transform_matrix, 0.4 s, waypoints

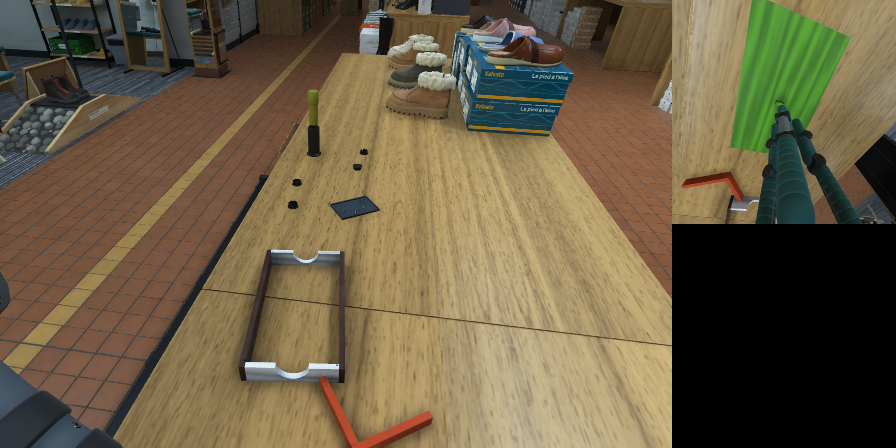R 642 -178 81, 0 0 -100, -40 -92 0, 24. Base. Camera 700 -217 610, -11 82 -57, 99 14 2
matrix: 0.918 -0.396 0.001 0.642 -0.396 -0.918 -0.002 -0.178 0.002 0.001 -1.000 0.081; gripper: 0.024
base: 0.000 0.000 0.000

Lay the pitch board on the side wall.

matrix: 0.918 -0.396 0.001 0.643 -0.396 -0.918 -0.002 -0.178 0.002 0.001 -1.000 0.054
